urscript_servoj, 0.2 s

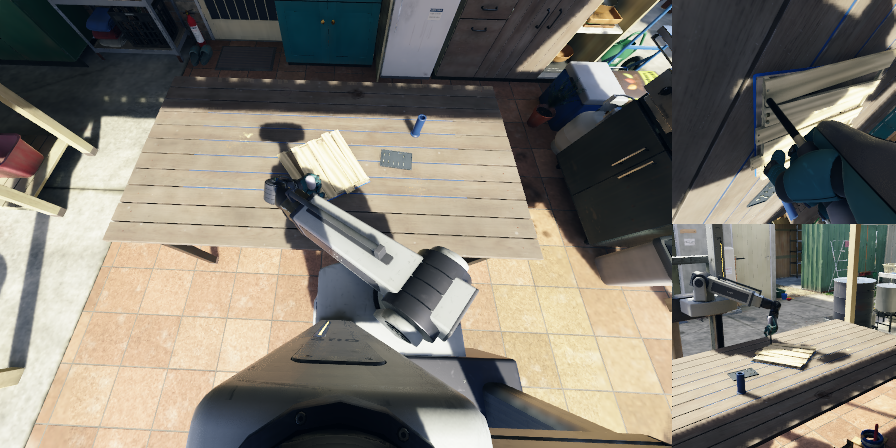R joints -50 70 45 -51 -86 -4, 451 220 111, 10 -96 -27, 72 26 -65, 0, tips 36 64 103, 19 31 74, 5 29 74, -8 26 69, -19 28 64. Torso joints 690. Base. Camera 9 174 884, 36 1 -93, 3 -100 0
servoj([-0.8798, 1.2202, 0.045, -0.8981, -1.5026, -0.0742])
rq_move(255)
set_thumb([0.036, 0.064, 0.103])
set_index([0.019, 0.031, 0.074])
set_middle([0.005, 0.029, 0.074])
set_ring([-0.008, 0.026, 0.069])
set_little([-0.019, 0.028, 0.064])
set_torso([0.690])
set_base([0.000, 0.000, 0.0000])

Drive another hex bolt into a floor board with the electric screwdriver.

servoj([-0.8777, 1.2241, 0.045, -0.8903, -1.5031, -0.0768])
set_thumb([0.034, 0.065, 0.101])
set_index([0.019, 0.030, 0.069])
set_middle([0.005, 0.029, 0.073])
set_ring([-0.009, 0.026, 0.068])
set_little([-0.018, 0.028, 0.064])
set_base([0.000, 0.000, -0.0002])
